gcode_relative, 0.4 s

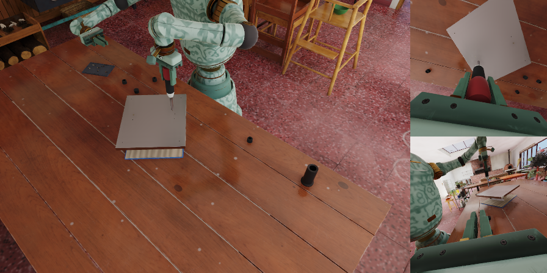R 538 -158 177, -26 97 -4, 97 26 0, 8. L 489 409 284, 0 -1 -100, 25 -97 1, 38. Base. Camera 897 1237 972, -38 -55 -74, -82 57 -1

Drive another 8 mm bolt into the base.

T1 G91 G1 X0.0 Y0.0 Z0.0 A0.0 B0.0 C0.0 S8.8
T2 G91 G1 X-1.0 Y14.5 Z-16.7 A0.0 B0.0 C0.0 S0.0
